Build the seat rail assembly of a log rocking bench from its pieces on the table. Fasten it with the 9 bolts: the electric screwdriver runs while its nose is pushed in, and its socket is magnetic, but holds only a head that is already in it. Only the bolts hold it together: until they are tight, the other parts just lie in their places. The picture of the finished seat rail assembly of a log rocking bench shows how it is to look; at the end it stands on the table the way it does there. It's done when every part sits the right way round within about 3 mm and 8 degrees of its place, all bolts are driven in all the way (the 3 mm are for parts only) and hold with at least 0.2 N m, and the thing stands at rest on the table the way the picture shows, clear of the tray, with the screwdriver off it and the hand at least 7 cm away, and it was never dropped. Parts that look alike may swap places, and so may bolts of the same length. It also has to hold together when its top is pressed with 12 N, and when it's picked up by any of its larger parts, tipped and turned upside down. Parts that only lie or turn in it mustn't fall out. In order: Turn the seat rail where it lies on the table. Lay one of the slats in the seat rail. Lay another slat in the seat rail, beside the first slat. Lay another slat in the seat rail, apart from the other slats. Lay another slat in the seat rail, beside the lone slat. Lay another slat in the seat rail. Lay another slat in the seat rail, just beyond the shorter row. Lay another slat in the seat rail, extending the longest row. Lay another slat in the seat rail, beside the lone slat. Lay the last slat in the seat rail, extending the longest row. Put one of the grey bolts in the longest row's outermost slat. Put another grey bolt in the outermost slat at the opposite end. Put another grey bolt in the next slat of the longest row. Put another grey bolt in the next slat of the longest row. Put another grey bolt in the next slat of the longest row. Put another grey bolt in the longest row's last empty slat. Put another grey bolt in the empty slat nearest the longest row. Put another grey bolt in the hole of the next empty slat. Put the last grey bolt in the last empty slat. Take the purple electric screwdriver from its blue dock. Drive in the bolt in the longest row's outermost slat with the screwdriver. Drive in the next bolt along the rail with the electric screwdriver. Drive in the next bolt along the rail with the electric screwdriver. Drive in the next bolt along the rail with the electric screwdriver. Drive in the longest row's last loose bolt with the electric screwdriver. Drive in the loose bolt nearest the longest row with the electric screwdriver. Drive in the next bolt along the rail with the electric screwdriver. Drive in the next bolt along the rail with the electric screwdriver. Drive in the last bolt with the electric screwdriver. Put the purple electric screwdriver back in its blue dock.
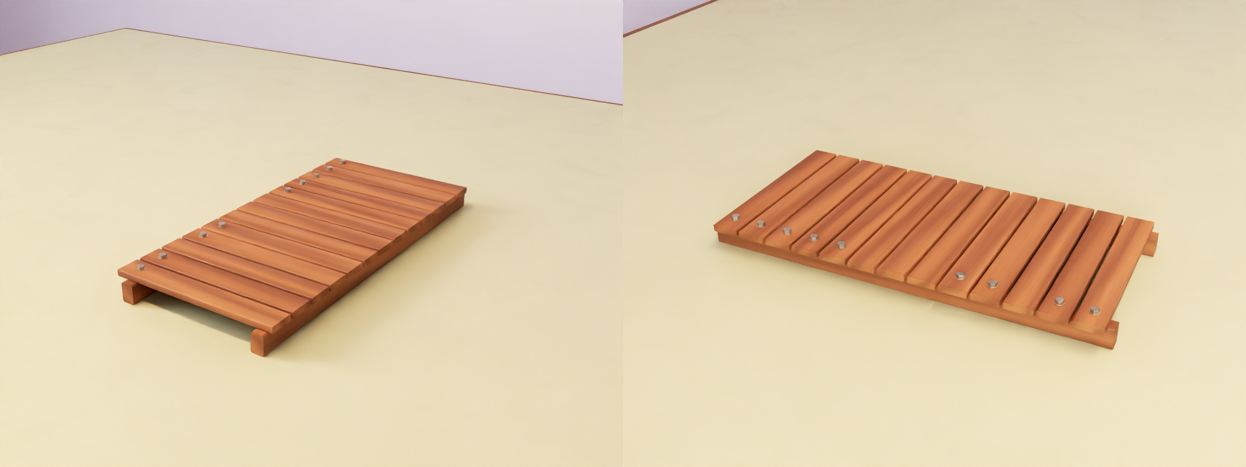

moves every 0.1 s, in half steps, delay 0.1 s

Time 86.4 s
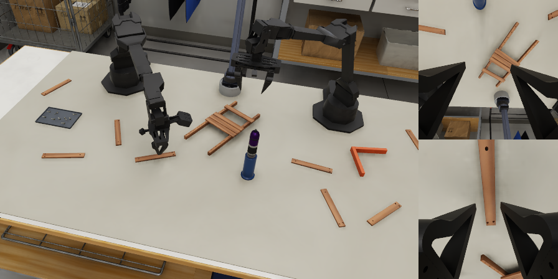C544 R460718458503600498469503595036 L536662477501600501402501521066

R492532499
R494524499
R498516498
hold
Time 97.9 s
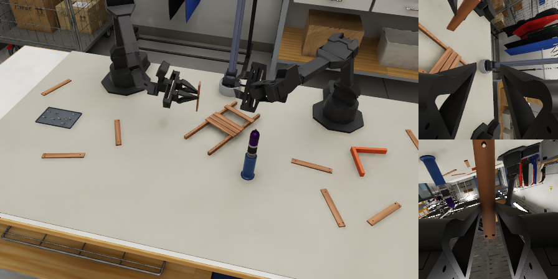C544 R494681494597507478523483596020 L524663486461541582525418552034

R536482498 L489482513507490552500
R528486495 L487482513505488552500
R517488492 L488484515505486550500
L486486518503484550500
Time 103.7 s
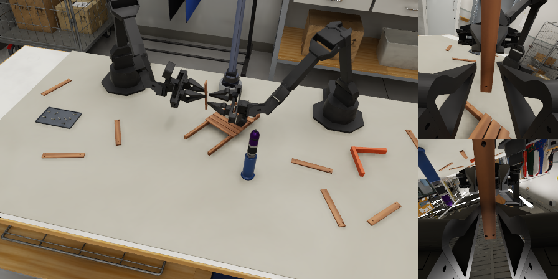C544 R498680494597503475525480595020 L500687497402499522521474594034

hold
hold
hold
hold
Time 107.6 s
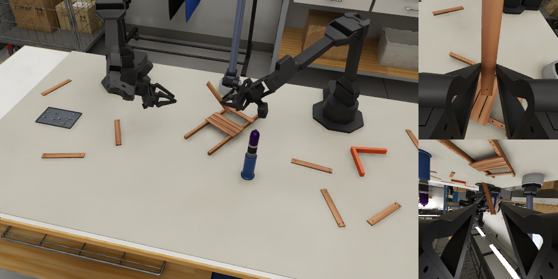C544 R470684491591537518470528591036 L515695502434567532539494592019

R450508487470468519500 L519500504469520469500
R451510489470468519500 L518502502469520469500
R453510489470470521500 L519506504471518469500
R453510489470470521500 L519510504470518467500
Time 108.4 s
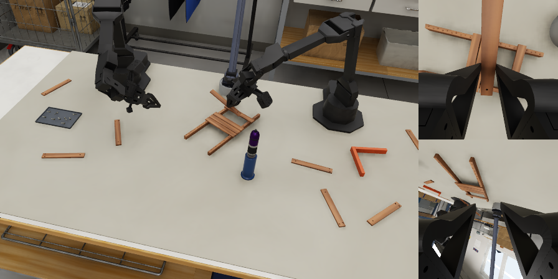C544 R456690489572563531436541565036 L523701504470594519554500584019

R452508487468470521500 L519508506471516469500
R452502485464470522500 L519508506473516469500
R452502485464470522500 L517512504475516470500
R452504485464470522500 L514518503477514474500
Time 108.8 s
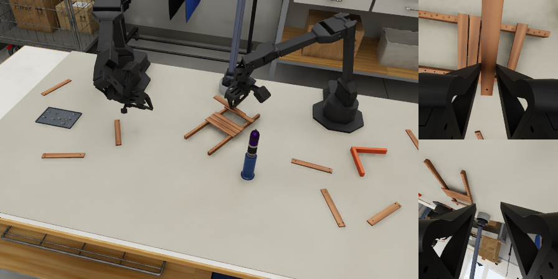C544 R447694488556577531420540544036 L528705505493600505562501578019

R450504485464470524500 L510522501482510480500
R450502485464470522500 L508526501486508485500
R450504485464472522500 L504522500
R452506487466472522500 L498516498
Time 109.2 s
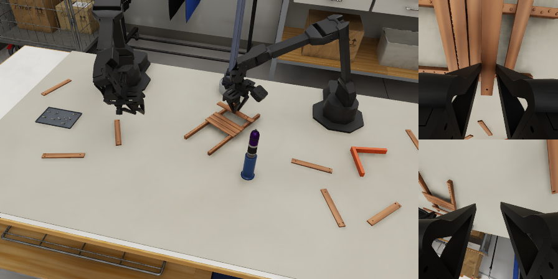C544 R439698486541587526409535523036 L530711506504600497566500575019

R450510487466472524500 L498508498
R450512487466470524500 L498504500498500500500
R453512489466470524500
R453512491466470522500
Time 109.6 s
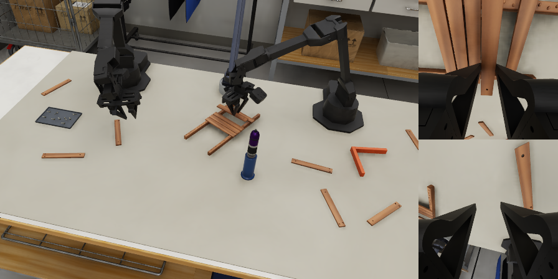C544 R431703484525595518403525503036 L530713506505600496566500575019

R455512491466470522500
R455510489466470522500
R456512486466472522500
R458516486468474519500
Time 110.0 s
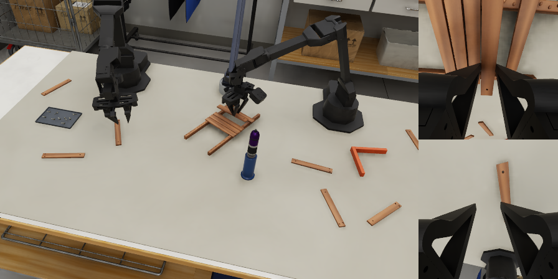C544 R423708483512599506402512484036 L530713506505600496566500575019

R467524487476478517500
R475532491483484512500
R483528494489490509500
R489526495
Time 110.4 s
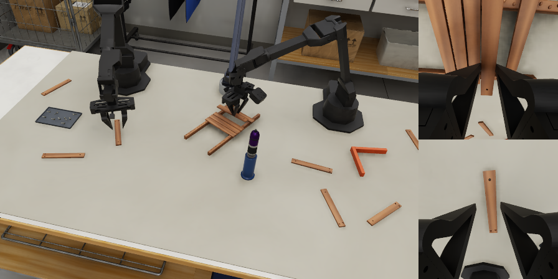C544 R418714482504600497404503473036 L530713506505600496566500575019

hold
R498508496
hold
hold
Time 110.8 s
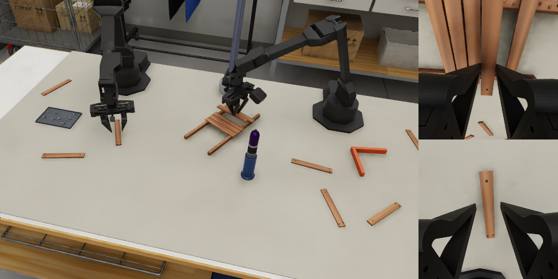C544 R418716482503600497404502472036 L530713506505600496566500575019

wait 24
R500498496 L496494500
R500502496 L496498498
R500510496 L498502498
R500520498 L498508496498502502500
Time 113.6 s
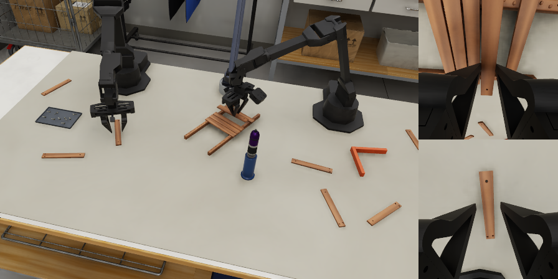C544 R418717482503600497404502472036 L530713506505600496566500575019

R500526498 L497514494
R500528498 L499516494
R500526498 L497516494
R500520498 L497512494
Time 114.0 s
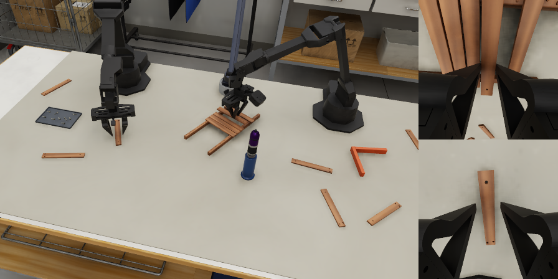C544 R418722482502600497404501472036 L530716505505600495567500574019

R500512496498500500464 L497508494
R500506496 L497504494
hold
hold
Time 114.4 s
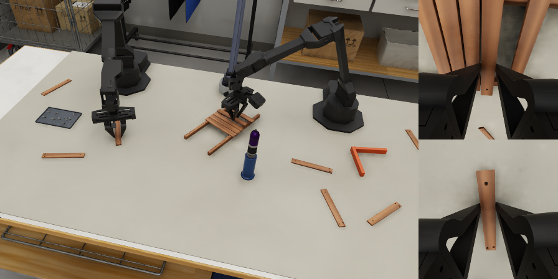C544 R418724482502600497404501472020 L530718505505600495567500575019

hold
hold
hold
hold
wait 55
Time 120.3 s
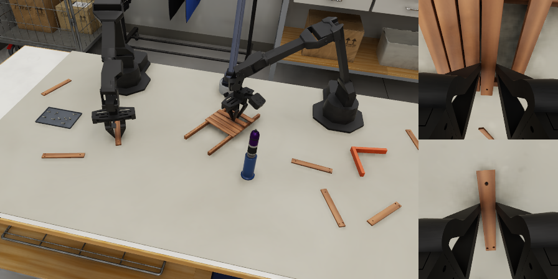C544 R418724482502600496404501472020 L530719505506600495567500575019

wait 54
L494488499
L494482499498500504514
L494480499498500504505
R500496496 L492478499498500504511
R501482492496500498500 L490464499499500506500
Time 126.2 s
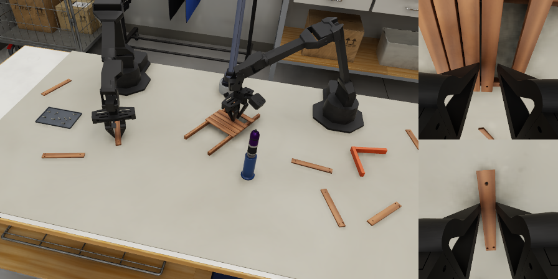C544 R418724482502600496404501472020 L531719505506600495567500575024

R503466488494500499500 L488446499499500510500
R505448487492500497500 L484432498503498514500
R509432487491500495500 L480422498506494517500
R521418486489500487500 L481426494512488521500
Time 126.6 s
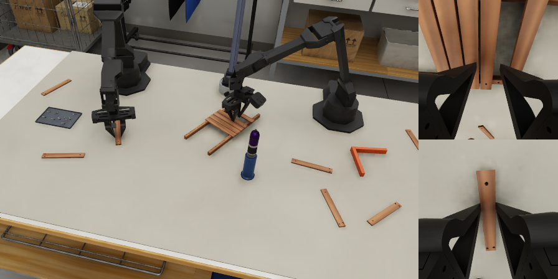C544 R418722483503600497404502472020 L531716505505600496567499575034

R533414491488498481500 L483434492518482522500
R548414497485498471500 L481438490525478526500
R561418504484500463500 L479442488527476529500
R571422507484500457500 L479444488529474531500
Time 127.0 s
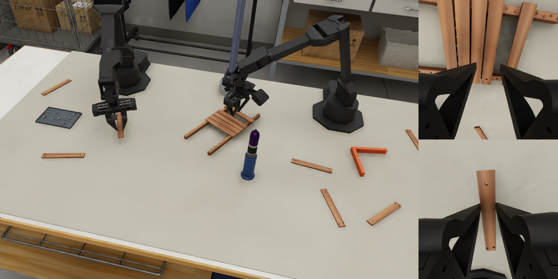C544 R423712483514599494405511470020 L529710504497600507559496580034

R575426510485500455500 L481448490531472531500
R577428510483498453500 L481448490531472529500
R579428510483498453500 L481448492531472529500
R579428508481500452500 L481446492531472529500
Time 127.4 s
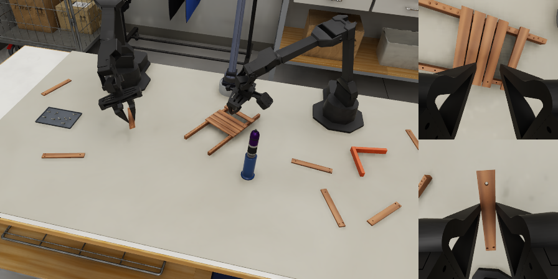C544 R435703485537592488411531468020 L527706503483596523548488587034

R581430504483500452500 L481446494531472529500
R583432505483500452500 L481446494531472531500
R583434507483500453500 L481446494529472531500
R583436509483500453500 L481446494529472529500
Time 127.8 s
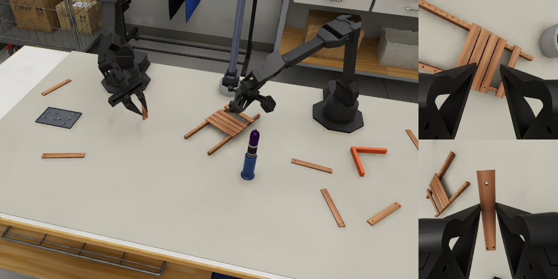C544 R448695486559579483422551464020 L524702502467587536536477590034

R583438509483500452500 L481444494531472529500
R579448508485500451500 L481446492531472529500
R577458508487500453500 L483448492531472529500
R579462506489500453500 L483450492531472529500
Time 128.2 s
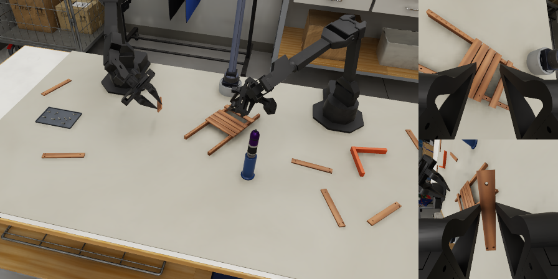C544 R460688488577560478437566459020 L522697501451575544527464590034

R583468505491500453500 L481450492531472529500
R585472507491500453500 L481448492531472529500
R585474507491498453500 L483448490531470529500
R585474507491498453500 L483452488531470527500
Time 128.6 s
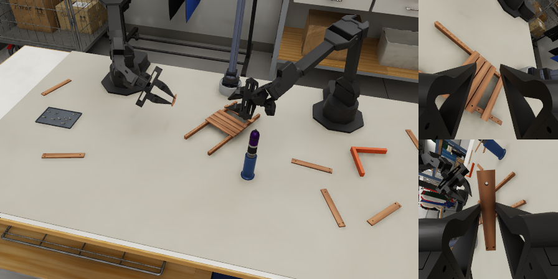C544 R473684489589538476455576453020 L519694500436559548519451585034

R583472505491500451500 L483458488531470527500
R581470504491500455500 L485462490533472525500
R576468500490502459500 L485468492535472525500
R570472497493502467500 L485470491535472525500
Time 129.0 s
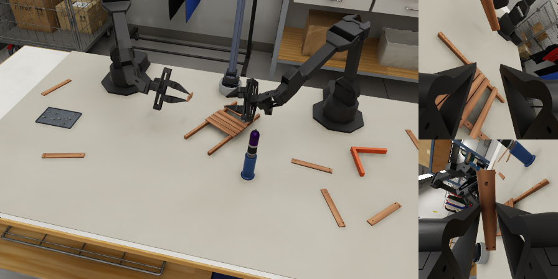C544 R487681490596514476475582448020 L517690499422542546513439578034

R561474492493502475500 L483470494535472525500
R549478489 L483472492535472525500
R535482488 L481470494535472525500
R523484490 L483470494535472525500
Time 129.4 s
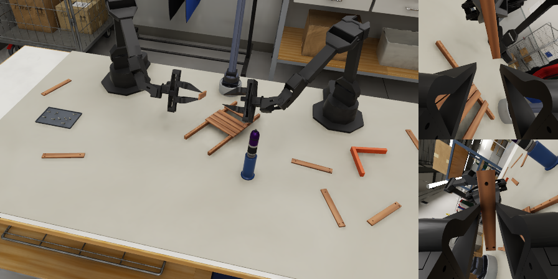C544 R496680490597502475485583447020 L515687497411523539510427567034

L483470492535474525500
R507486493496502498500 L477470490531476523500
L471470491526478521500
L465476496518482516500
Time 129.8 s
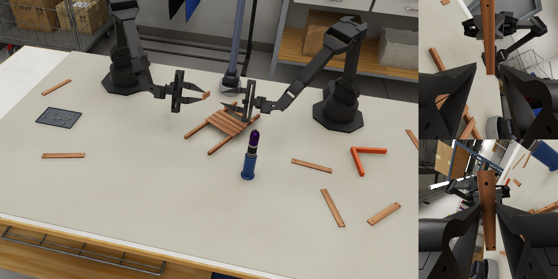C544 R497680489597502475485583447020 L511683496404506529511417555034

L464482500513486511500
L464486502
L466482502
L474482501501498506500
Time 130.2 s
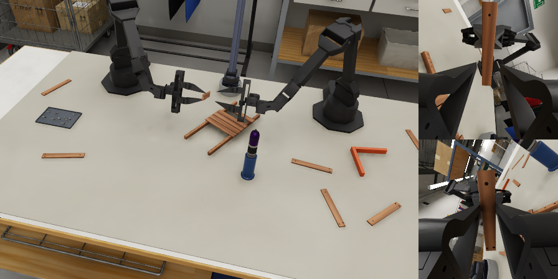C544 R497680489597502475485583447020 L507683496402500522511413549034

hold
hold
hold
hold
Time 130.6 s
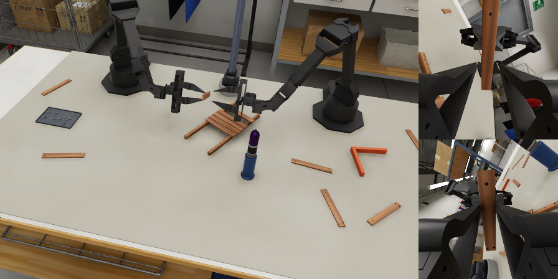C544 R497680489597502475485583447020 L505683496402500522511413548034

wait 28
L490484497
L484484500
L480486500
L474486503499498506500
L470484503
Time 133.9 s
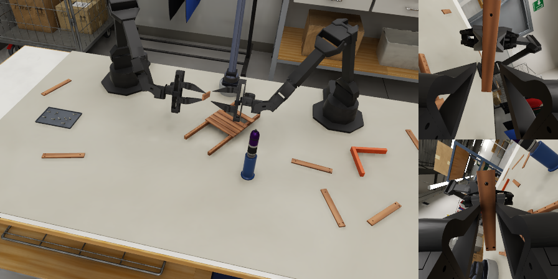C544 R498680489597502475485583447020 L503683496402500521511413548034

L470482503
L474482503
L482482502499500506466
hold
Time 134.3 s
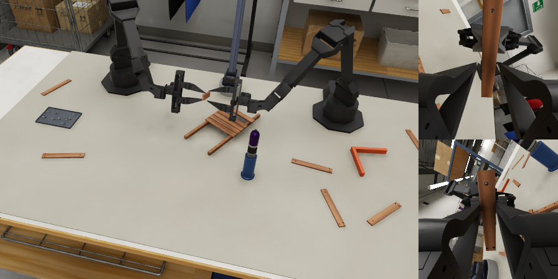C544 R498680489597502475485583447020 L500683497402499521511413548032

hold
hold
hold
hold
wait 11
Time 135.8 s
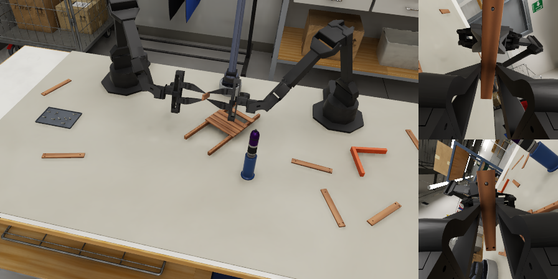C544 R497680489597502474484583447020 L499683497402499521511413548019

hold
R502480500496500496500
R498474504495500494516
R496472504493500495500
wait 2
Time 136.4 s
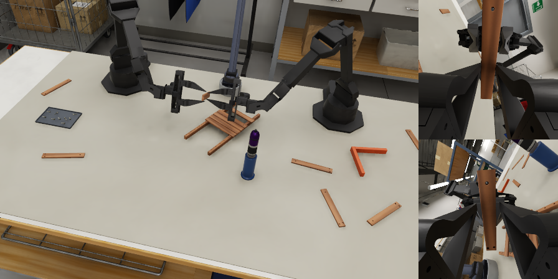C544 R497680489597502475485583447036 L499683497402499521511413548019

R496472502
R488474501494500497500 L498474500
R478474502 L506466501499502506500
R462470498490496501500 L512462503503506506500
R445464494486492505500 L514460503507512505500
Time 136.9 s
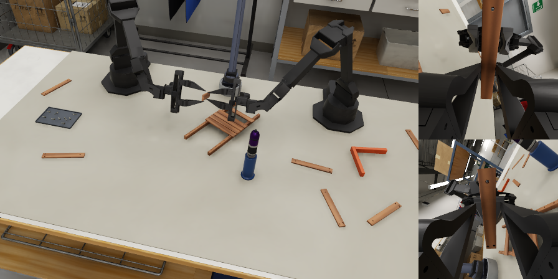C544 R496680490597502475485583446036 L499683497402499521511413547019

R430464485481488512500 L518470500512518501500
R419468478478484520500 L518486500519524494500
R413470473475480527500 L516490502521528490500
R407472472473476533500 L515494505523530486500
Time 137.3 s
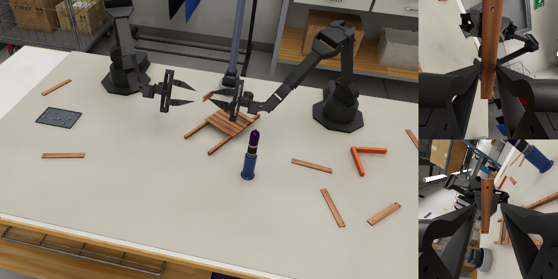C544 R485679487598509481481579441036 L502683498405500531512408536019

R404480470473476535500 L513498507522532482500
R404490470476476537500 L511496507522532480500
R406494470478474537500 L511496507520530478500
R407498472478474538500 L511496505517528474500
